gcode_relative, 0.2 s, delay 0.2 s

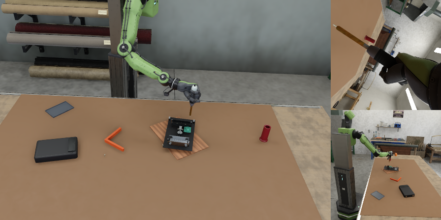R 575 -562 1041, 68 -71 -17, 73 69 2, 0, tips 35 64 103, 20 38 67, 5 37 67, -10 35 60. Base. Camera 792 -1859 1953, -23 77 -60, 95 32 4

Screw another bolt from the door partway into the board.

G91 G1 X1.7 Y2.2 Z-17.5 A-0.5 B-0.1 C-0.2 S0.0
M100 (ring) -0.1 0.9 0.8
